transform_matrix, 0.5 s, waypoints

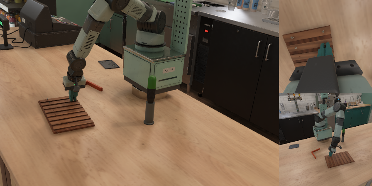R 416 -64 38, -5 -31 -95, -99 15 0, 6. Camera 1018 1282 736, -54 -73 -41, -82 57 6
matrix: -0.140 -0.989 -0.045 0.416 -0.938 0.148 -0.314 -0.064 0.317 -0.001 -0.948 0.038; gripper: 0.006

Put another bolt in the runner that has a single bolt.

matrix: -0.140 -0.989 -0.045 0.416 -0.938 0.147 -0.314 -0.064 0.317 -0.002 -0.949 0.034; gripper: 0.000
